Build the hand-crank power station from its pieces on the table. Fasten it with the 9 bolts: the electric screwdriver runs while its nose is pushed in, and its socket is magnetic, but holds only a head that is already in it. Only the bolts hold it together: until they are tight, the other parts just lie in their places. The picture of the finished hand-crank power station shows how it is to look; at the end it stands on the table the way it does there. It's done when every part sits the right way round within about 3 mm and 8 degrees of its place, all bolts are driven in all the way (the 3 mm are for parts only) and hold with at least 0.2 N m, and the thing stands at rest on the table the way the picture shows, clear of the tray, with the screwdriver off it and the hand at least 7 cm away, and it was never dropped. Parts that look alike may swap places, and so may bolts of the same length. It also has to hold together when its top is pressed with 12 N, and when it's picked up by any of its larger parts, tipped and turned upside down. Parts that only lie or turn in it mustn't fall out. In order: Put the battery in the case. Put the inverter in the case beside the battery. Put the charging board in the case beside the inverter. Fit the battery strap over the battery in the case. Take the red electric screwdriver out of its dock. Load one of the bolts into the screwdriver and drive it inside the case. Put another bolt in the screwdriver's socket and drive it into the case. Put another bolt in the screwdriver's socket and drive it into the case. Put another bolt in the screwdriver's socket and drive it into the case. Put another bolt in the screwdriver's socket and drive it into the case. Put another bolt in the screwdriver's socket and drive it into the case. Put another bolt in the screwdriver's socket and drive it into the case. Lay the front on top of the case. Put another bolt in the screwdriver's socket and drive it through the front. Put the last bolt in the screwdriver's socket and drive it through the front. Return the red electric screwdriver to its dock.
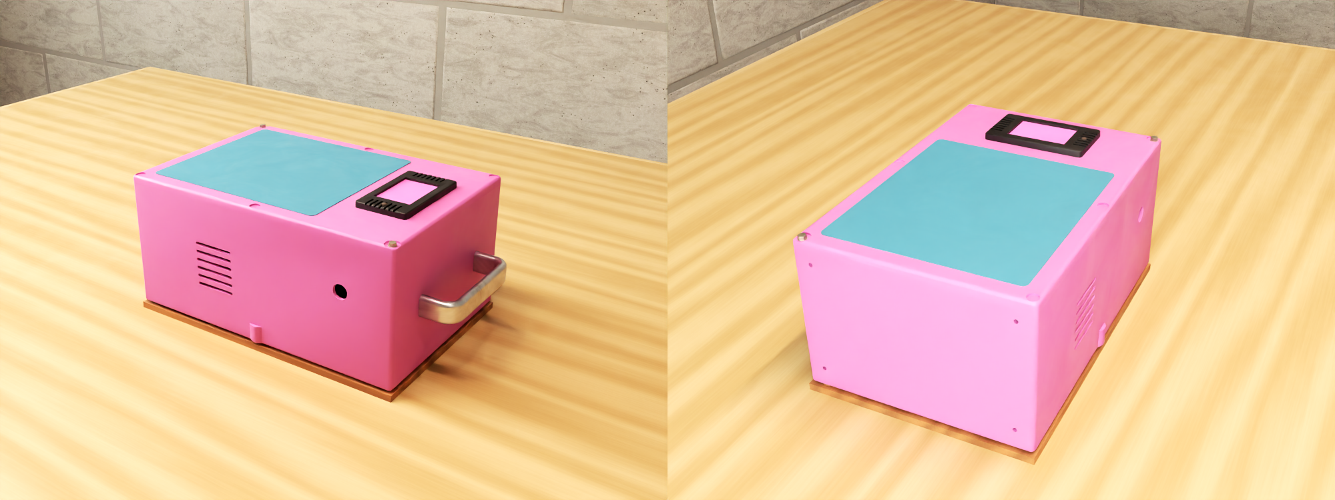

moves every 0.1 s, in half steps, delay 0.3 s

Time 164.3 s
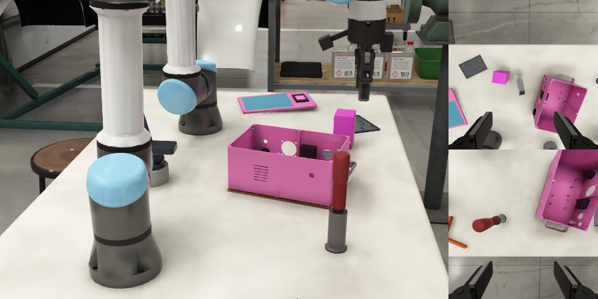C522 R572591556500600500514500599085 L583573649500600500486500401085

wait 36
L500512506
L503528516500502500500
L505550527500504500500
L505570538500506500500
L506580543500508500500
L507582545500508500500
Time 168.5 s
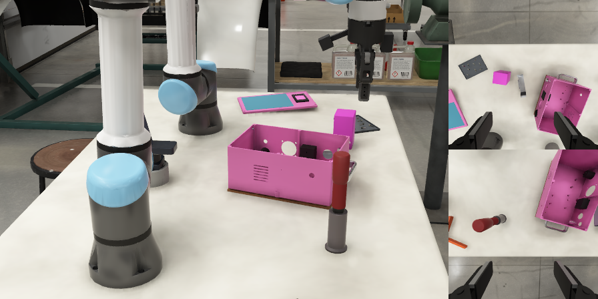C522 R572591556500600500514500599085 L584579653500600500485500401085

L507580545501506498500
L507584545501506498500
L507584545501508498500
L506582547501508498500
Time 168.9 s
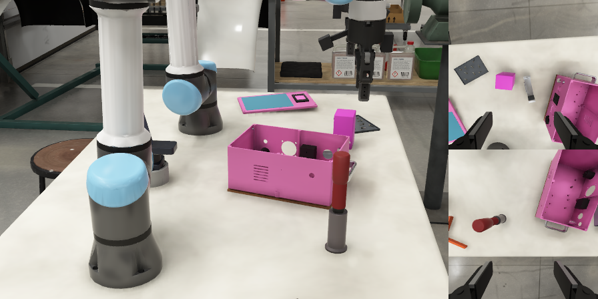C522 R572591556500600500514500599085 L585597662500600500479500402085

L506582547501508498500
L506582547500508500500
L505578538
L504572525501502498500
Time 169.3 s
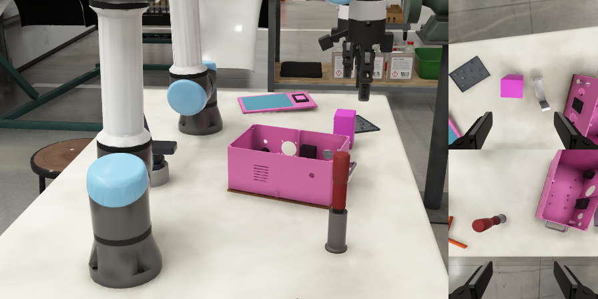C522 R572591556500600500514500599085 L586616672500600500473500404085

L502554511501502498500
L500542504
L500522500
L500510500
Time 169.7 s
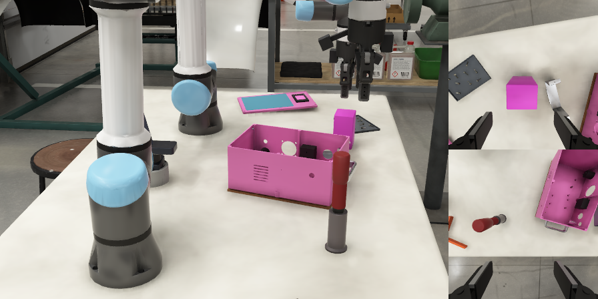C522 R572591556500600500514500599085 L587631678499600499471499404085

hold
hold
hold
hold
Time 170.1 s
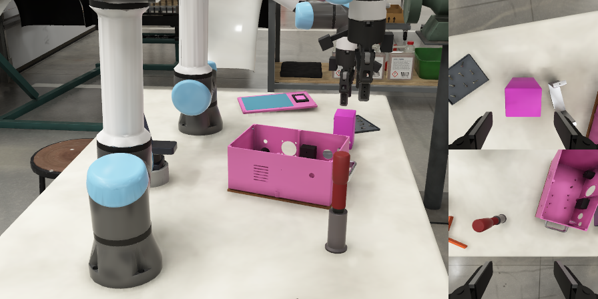C522 R572591556500600500514500599085 L587634679500600500471500404085

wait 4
L500506500
L503522499
L503534499
L501534498
L501526498
L500520500
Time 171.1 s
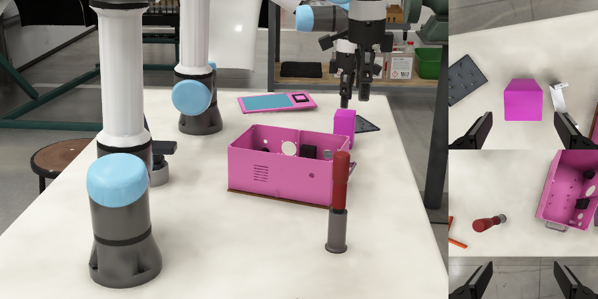C522 R572591556500600500514500599085 L588638678500600500471500404085

L499516502
L500516500
L500516500502500501500
L500514500
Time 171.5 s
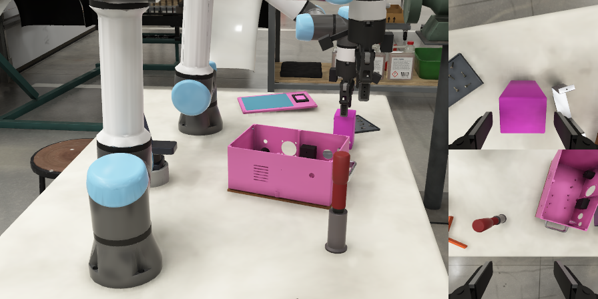C522 R572591556500600500514500599085 L588643678500600500471500404085

L500512500
L500512500
L500508500
hold
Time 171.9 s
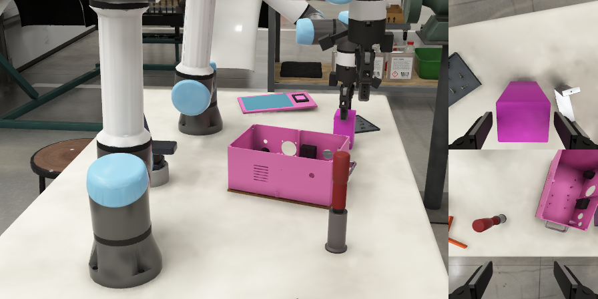C522 R572591556500600500514500599085 L588647678499600501471500404085

L500500500500500500468
hold
hold
hold
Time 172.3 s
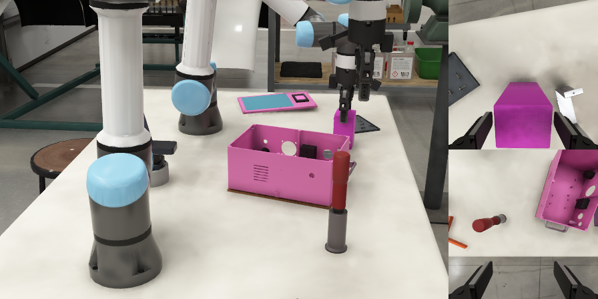C522 R572591556500600500514500599085 L588648678499600501471500404073

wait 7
R501500503 L500498500
R505498510500508506500 L501478498498500499500
R508494520501516513500 L500454494497502497500
R511492528502522518500 L496432477494508493500
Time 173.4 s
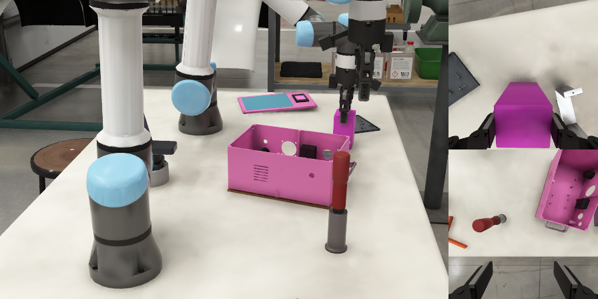C522 R572591556500600500514500599085 L588648678499600500471500404067

R512490532501526522500 L488426457489512490500
R512492536502526522500 L484430441483516483500
R514492537504526523500 L481436431480518480500
R515492535504528523500 L480442428480520480500
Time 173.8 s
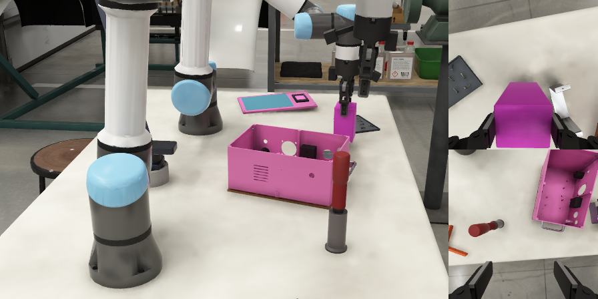C522 R573590561490600501527502596085 L587637675503600497467498406067

R513490535502528522500 L478446426479520482500
R512490536502526524500 L478448426478520479500
R515490535504526525500 L478452426478520479500
R515492535504526523500 L480454428478520479500
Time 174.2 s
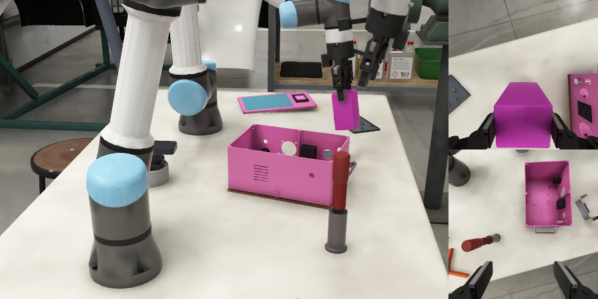C522 R576588569475597507545506589085 L583624660516597482453491412067

R514490537504528523500 L480456428478520479500
R513490539504528525500 L478456428476522478500
R514492537502528524500 L478458428476522478500
R515492535502526522500 L480460428478520479500
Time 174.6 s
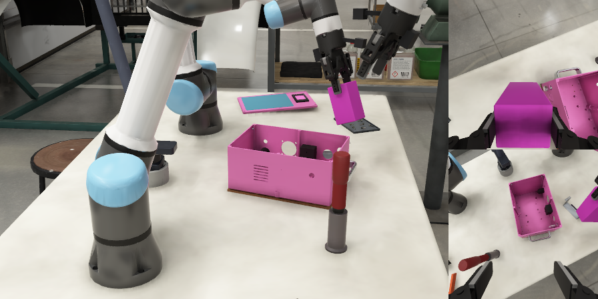C522 R579586577461591514561513578085 L578614644527589464439487422067

R513492535505526521500 L481462431478520479500
R504504536503524520500 L478468428477520481500
R495516537502520518500 L478472428477520481500
R488522527503512510500 L481476431478520479500
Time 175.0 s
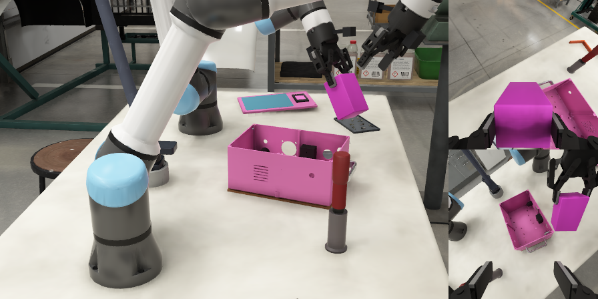C522 R582584585451584524572524565085 L574605628533578446426487435067

R486522516 L481480437480518480500
R491512507502500501500 L484486451484514486500
R497504501 L490490464486512491500
L496496482
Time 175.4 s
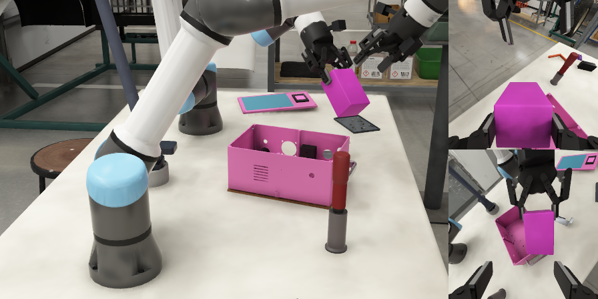C522 R581587592446578532577531556085 L569600612535563430415490448067

hold
L500498500
L500498500499500497500
hold
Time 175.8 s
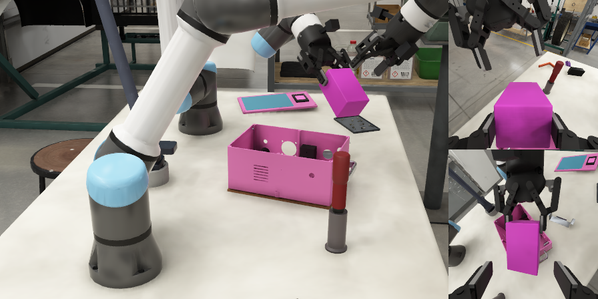C522 R580588592446578532577531556085 L567598606533556424411492455067

L500498500498500499500
hold
hold
hold
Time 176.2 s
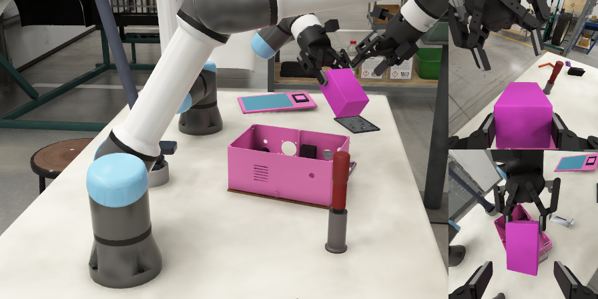C522 R580588592446578532577531556085 L567598606534555424411492455067

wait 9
R492510504
R481524510
R473534516
R470540519
R473534516
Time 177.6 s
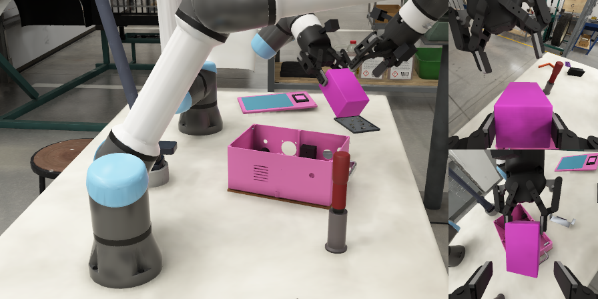C522 R578591593446577532577531556085 L567598606534555424411492455067

R479526511
R486516508
R493510506
R497506503
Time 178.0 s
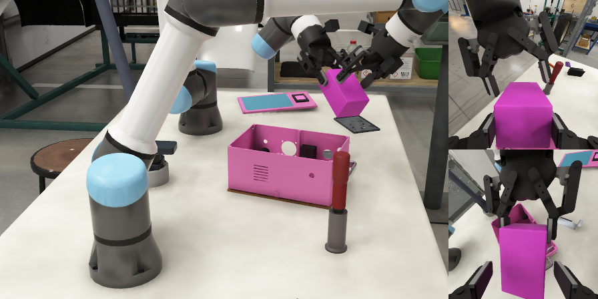C522 R572598597445577532577531556085 L567598606534555424411492455067

R498502499500500500472
R500500500
hold
hold
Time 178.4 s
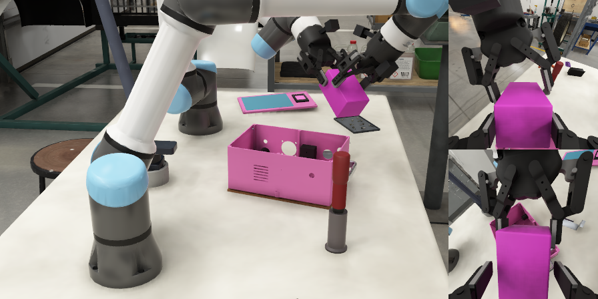C522 R571600597446577532577531556076 L567598606534555424411492455067

hold
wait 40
L500498500498500499519
hold
hold
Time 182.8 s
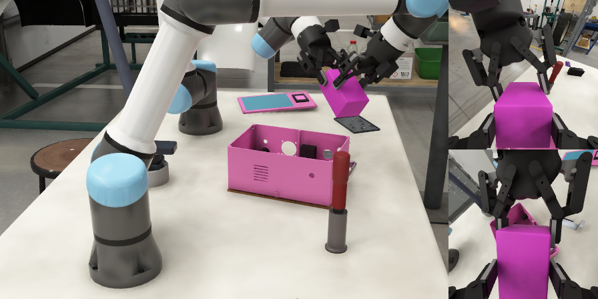C522 R571600597446578532577531556070 L567598606533556424411492455067

hold
hold
L500502500
L498498506
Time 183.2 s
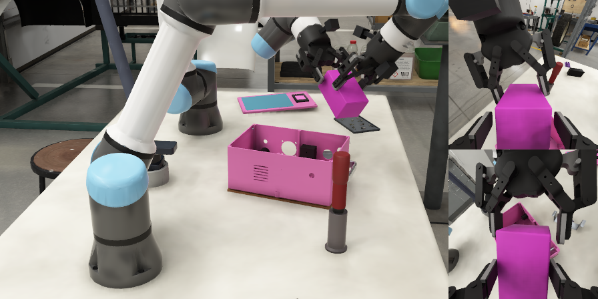C522 R571600597446578532577531556070 L567598606534555423411492455085

L492486521
L487474536502500501500
L481470551504500501500
R493500502500504500500 L483472564508500503500
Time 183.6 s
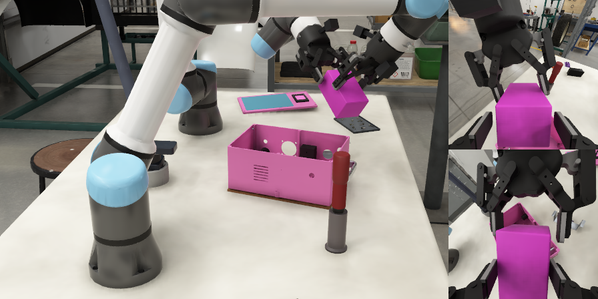C522 R571600597446578532577531556070 L566597608534555423411492455085

R476508508493512502500 L498490574519502507500
R457516514485520501500 L512506581530504511500
R441520516480524501500 L516514585536504513500
R432522517478528501500 L516516585536504513500
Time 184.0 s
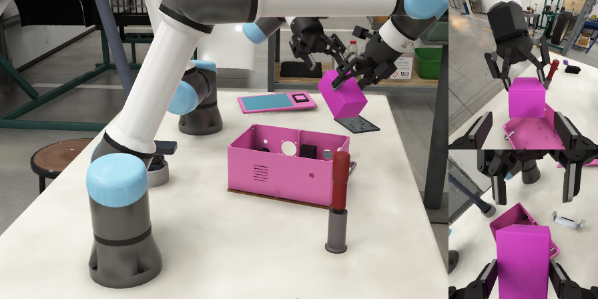C522 R569601598446578533579532552070 L564592621532560427411493455085

R432524517477530500500 L517516585536504513500
R433524520477530500500 L519516586538504512500
R433524520478530502500 L517516585538504512500
R432524517478528502500 L516514583538504514500
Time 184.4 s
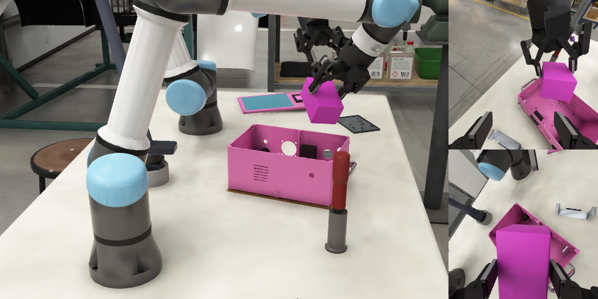C522 R555607602452582530587540529070 L567595640523579443410495457085

R432526517477528500500 L517514585538504514500
R431526519477528500500 L519514586538504514500
R432524517478528502500 L520514584536504513500
R434524518478530501500 L518514584536504513500
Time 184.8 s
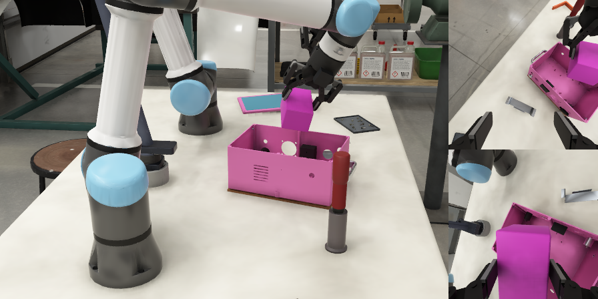C522 R540613606458587525590544501070 L571598658514592465409498459085

R435526519478528501500 L516512578534504513500
R442536517480526501500 L515510569531504509500
R462558511489518502500 L513510552523502506500
R479576505495508502500 L508506535517502506500
